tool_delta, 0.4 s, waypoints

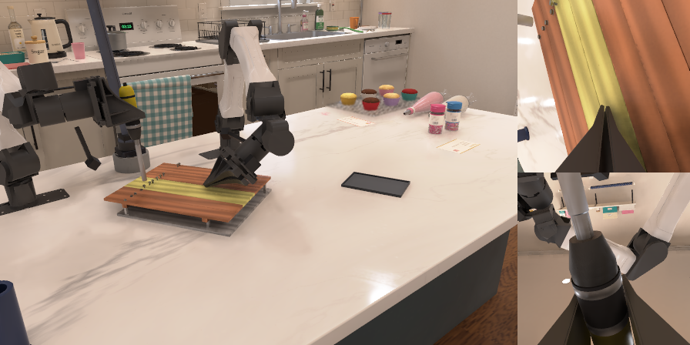R -271 232 941, 88 -7 47, -46 9 88, 32. L -128 395 936, -73 62 -30, 57 79 24, 2. Camera 1209, -1 37 93, 100 3 0

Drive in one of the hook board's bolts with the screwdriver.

R507507506501504507490
